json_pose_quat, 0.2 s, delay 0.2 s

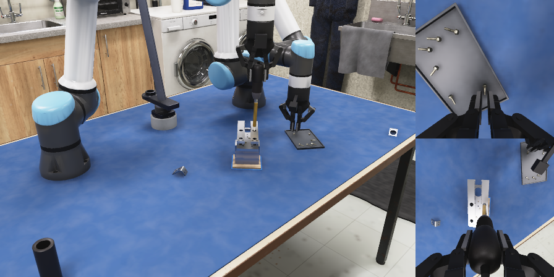R 413 60 282, 0 -1 -100, 71 71 0, 35. L 396 302 38, 0 0 -100, -91 -43 0, 8. Camera 1120 -760 592, -68 59 -44, 66 75 -1
{"right": {"position": [0.413, 0.060, 0.282], "rotation": [0.004, 0.382, 0.924, -0.004], "gripper": 0.035}, "left": {"position": [0.396, 0.302, 0.038], "rotation": [0.001, 0.844, -0.536, 0.001], "gripper": 0.008}}

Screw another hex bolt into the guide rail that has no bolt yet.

{"right": {"position": [0.414, 0.060, 0.271], "rotation": [0.003, 0.382, 0.924, -0.004], "gripper": 0.025}, "left": {"position": [0.395, 0.301, 0.027], "rotation": [0.000, 0.845, -0.535, 0.001], "gripper": 0.009}}
